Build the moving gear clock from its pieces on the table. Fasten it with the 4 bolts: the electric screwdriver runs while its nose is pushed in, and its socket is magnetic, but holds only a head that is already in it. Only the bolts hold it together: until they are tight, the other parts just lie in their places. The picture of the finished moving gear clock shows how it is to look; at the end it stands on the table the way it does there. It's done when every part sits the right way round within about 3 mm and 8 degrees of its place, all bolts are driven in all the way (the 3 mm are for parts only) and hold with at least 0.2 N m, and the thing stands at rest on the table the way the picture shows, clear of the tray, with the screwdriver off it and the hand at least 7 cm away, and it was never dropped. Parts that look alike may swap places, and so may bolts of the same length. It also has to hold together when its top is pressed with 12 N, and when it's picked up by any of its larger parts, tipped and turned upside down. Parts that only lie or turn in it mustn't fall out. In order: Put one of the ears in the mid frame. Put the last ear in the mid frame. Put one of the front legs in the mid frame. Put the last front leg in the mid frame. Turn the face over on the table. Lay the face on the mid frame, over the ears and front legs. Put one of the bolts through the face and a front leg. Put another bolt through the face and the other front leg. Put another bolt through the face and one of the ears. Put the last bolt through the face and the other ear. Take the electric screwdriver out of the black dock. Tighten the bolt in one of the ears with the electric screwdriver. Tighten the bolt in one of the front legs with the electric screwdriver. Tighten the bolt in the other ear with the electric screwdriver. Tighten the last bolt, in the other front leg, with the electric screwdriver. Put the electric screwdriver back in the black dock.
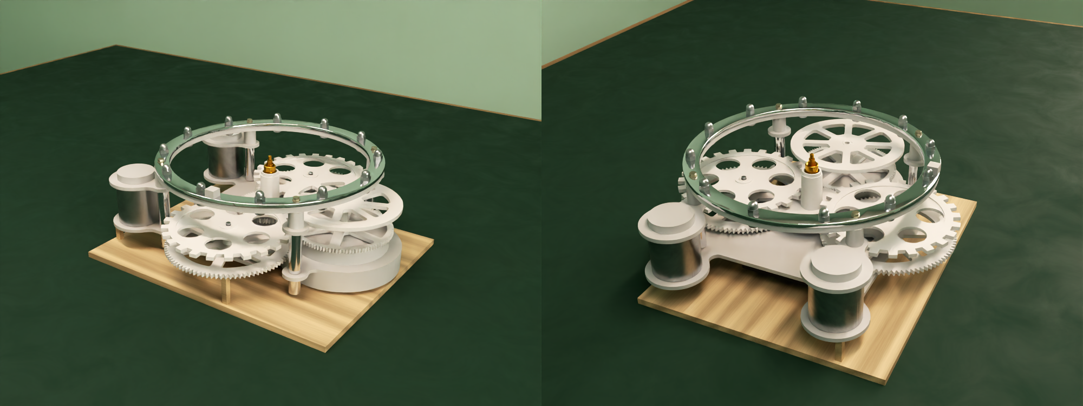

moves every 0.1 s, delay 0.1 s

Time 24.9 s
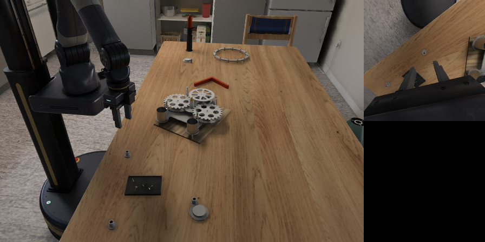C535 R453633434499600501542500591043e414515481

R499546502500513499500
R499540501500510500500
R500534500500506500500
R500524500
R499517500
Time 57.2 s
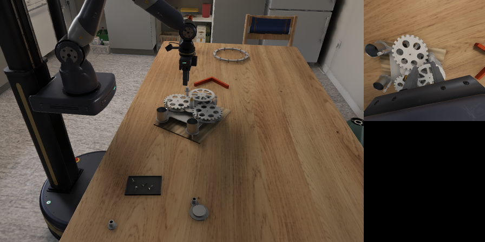C535 R505637518499600499516501599034e442522516

R482502453500509500500
R483504451500509500500
R484504452500508500500
R484506451499509500500
R484507452499509500500
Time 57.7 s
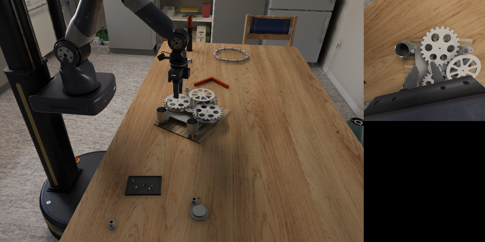C535 R496639492499600501531500595034e438520504

R483506451499509500500
R482504451500508500500
R482504452500508500500
R483504453499509500500
R482504452499509500500
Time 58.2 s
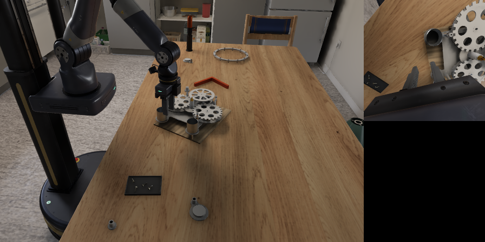C535 R488642466499600501547500588034e436521491

R482503452499509500500
R483503453499509500500
R484504453500509500500
R484504453500509500500
R483503452499508500500
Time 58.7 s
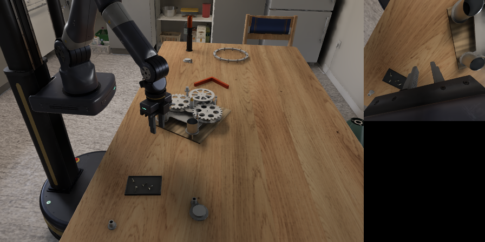C535 R479644439499600501561500579034e434525478

R483503452499508500500
R484504451499509500500
R485504453499509500500
R485503454500509500500
R484502453500509500500
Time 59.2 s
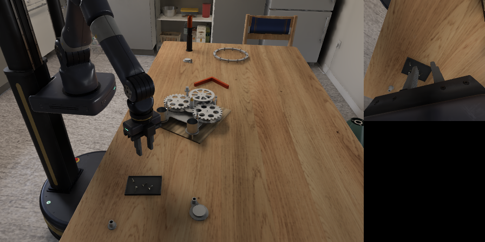C535 R471646413499600501573500568034e431532464

R483503454499508500500
R482505453499509500500
R482506453499509500500
R483505453499508500500
R484504454500508500500
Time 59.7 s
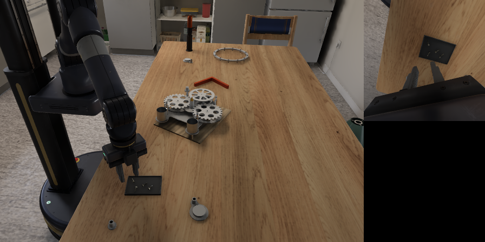C535 R462649387499600501584500555034e427543449

R484505453500509500500
R484507454499509500500
R487511463499507500500
R492515474499505500500
R497517488
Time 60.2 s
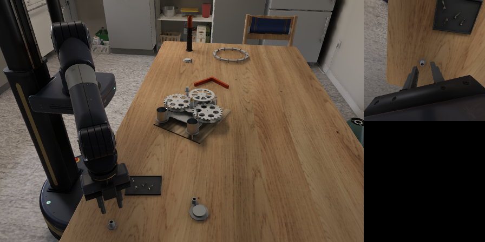C535 R455654363499600501591500542034e424561435

R498516496
R499509500
hold
R500499501500500500500
hold
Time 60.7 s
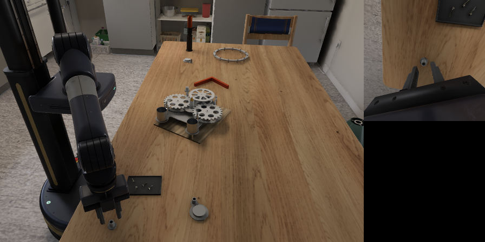C535 R454659361499600500591501541034e424568433

hold
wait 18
R499502501
R498509502
R497513502
R498512501
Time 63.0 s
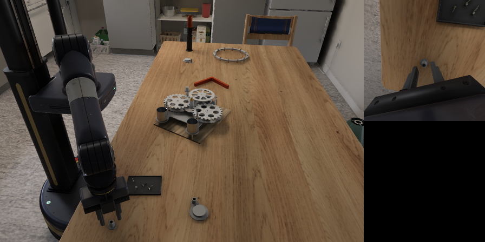C535 R454662361499600501591500541034e424569432

R499509501
R500507501
R500506501
hold
hold
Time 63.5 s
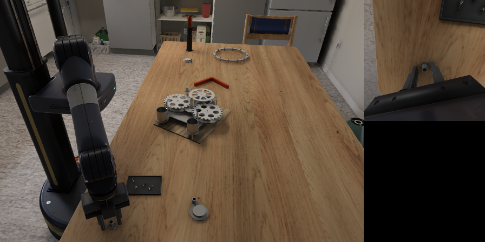C535 R454667361499600501591500541034e424572431

R499499501500500500466
hold
hold
hold
hold
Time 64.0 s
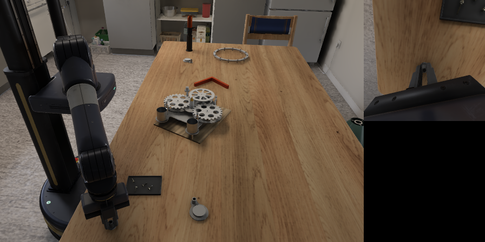C535 R454667361499600501591500541013e424572431

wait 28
R500496500
R500486501
R502476503
R505473509500498500500
R510474518501496500500
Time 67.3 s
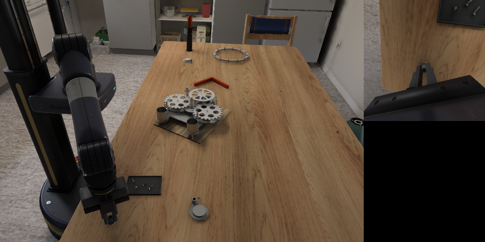C535 R454660362499600500591500541013e424569432

R518479530501494501500
R525485540501492501500
R527487545502491501500
R526486546502491501500
R525485545502491501500
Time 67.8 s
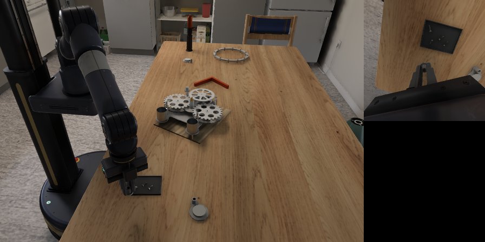C535 R466651381498600502585501553013e429553442

R526484546502491501500
R525486545502491501500
R526487545502491501500
R526488545502491501500
R526488544502490501500
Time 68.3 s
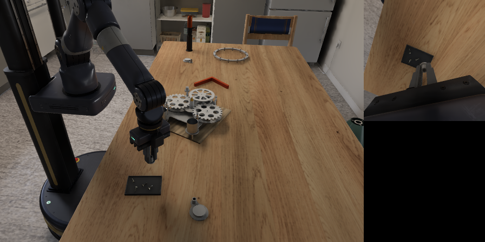C535 R479644406495600504574501567013e435541456

R528488545502490501500
R528489544502491501500
R527491544502491501500
R526492544502491501500
R525493543502491501500
